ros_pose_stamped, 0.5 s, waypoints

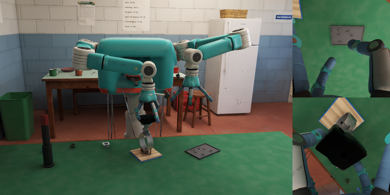R 407 37 188, 1 -1 -100, 43 -90 2, 68, tips 0 -41 123, 89 0 114, 0 40 123, -90 0 114. L 355 245 239, 0 0 -100, -98 22 1, 32, tips 0 23 123, 90 0 114, 0 -22 123, -96 0 108. Base. Camera 1522 -62 587, -96 8 -27, 8 100 1
right_pose: {position: {x: 0.4071, y: 0.0368, z: 0.1878}, orientation: {x: 0.975, y: 0.220, z: 0.003, w: 0.008}}
right_gripper: {position: 0.0675}
right_thumb: {thumb_x: 0.0000, thumb_y: -0.0409, thumb_z: 0.1233}
right_index: {index_x: 0.0890, index_y: 0.0000, index_z: 0.1144}
right_middle: {middle_x: 0.0000, middle_y: 0.0400, middle_z: 0.1233}
right_ring: {ring_x: -0.0899, ring_y: 0.0000, ring_z: 0.1140}
left_pose: {position: {x: 0.3547, y: 0.2450, z: 0.2391}, orientation: {x: 0.626, y: -0.780, z: -0.003, w: 0.000}}
left_gripper: {position: 0.0318}
left_thumb: {thumb_x: 0.0000, thumb_y: 0.0230, thumb_z: 0.1228}
left_index: {index_x: 0.0900, index_y: 0.0000, index_z: 0.1138}
left_middle: {middle_x: 0.0000, middle_y: -0.0222, middle_z: 0.1229}
left_ring: {ring_x: -0.0963, ring_y: 0.0000, ring_z: 0.1083}
base: {forward: 0.0000, left: 0.0000, turn_left: 0.000}

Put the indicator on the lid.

right_pose: {position: {x: 0.4068, y: 0.0373, z: 0.1874}, orientation: {x: 0.975, y: 0.220, z: 0.003, w: 0.008}}
right_gripper: {position: 0.0799}
right_thumb: {thumb_x: 0.0000, thumb_y: -0.0465, thumb_z: 0.1233}
right_index: {index_x: 0.0927, index_y: 0.0000, index_z: 0.1119}
right_middle: {middle_x: 0.0000, middle_y: 0.0469, middle_z: 0.1233}
right_ring: {ring_x: -0.0952, ring_y: 0.0000, ring_z: 0.1092}
left_pose: {position: {x: 0.3548, y: 0.2450, z: 0.2391}, orientation: {x: 0.626, y: -0.780, z: -0.003, w: 0.000}}
left_gripper: {position: 0.0315}
left_index: {index_x: 0.0939, index_y: 0.0000, index_z: 0.1103}
left_middle: {middle_x: 0.0000, middle_y: -0.0220, middle_z: 0.1231}
left_ring: {ring_x: -0.0963, ring_y: 0.0000, ring_z: 0.1082}
base: {forward: 0.0001, left: 0.0000, turn_left: 0.000}
